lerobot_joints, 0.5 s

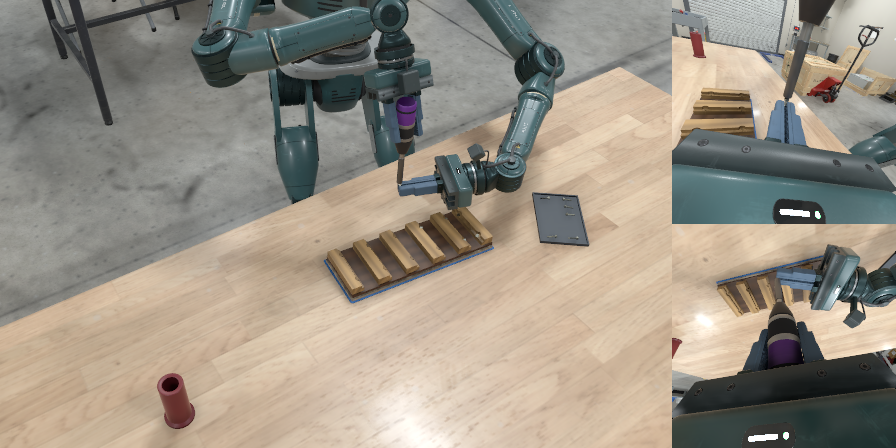R joints 85 18 -74 102 -114 96 -116, 487 -1 238, 39 10 -91, -26 97 0, 36. L joints 48 32 -68 72 -30 58 -102, 482 9 98, -8 -99 -8, -100 8 0, 2. Torso joints 354. Base. Camera 1403 -338 949, -70 16 -70, 22 98 1
{"right_j1.pos": 85.1, "right_j2.pos": 17.9, "right_j3.pos": -73.6, "right_j4.pos": 101.8, "right_j5.pos": -113.9, "right_j6.pos": 95.9, "right_j7.pos": -116.3, "right_grip.pos": 33, "left_j1.pos": 47.6, "left_j2.pos": 31.9, "left_j3.pos": -67.6, "left_j4.pos": 72.4, "left_j5.pos": -30.4, "left_j6.pos": 57.7, "left_j7.pos": -101.9, "left_grip.pos": 2, "t1.pos": 354.4, "forward.pos": 0.0, "left.pos": 0.0, "turn_left.pos": 0.0}

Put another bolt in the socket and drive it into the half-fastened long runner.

{"right_j1.pos": 84.2, "right_j2.pos": 18.1, "right_j3.pos": -74.4, "right_j4.pos": 102.0, "right_j5.pos": -114.7, "right_j6.pos": 95.1, "right_j7.pos": -116.1, "right_grip.pos": 0, "left_j1.pos": 47.6, "left_j2.pos": 31.9, "left_j3.pos": -67.6, "left_j4.pos": 72.5, "left_j5.pos": -30.4, "left_j6.pos": 57.7, "left_j7.pos": -101.9, "left_grip.pos": 5, "t1.pos": 354.5, "forward.pos": 0.0, "left.pos": 0.1, "turn_left.pos": 0.0}
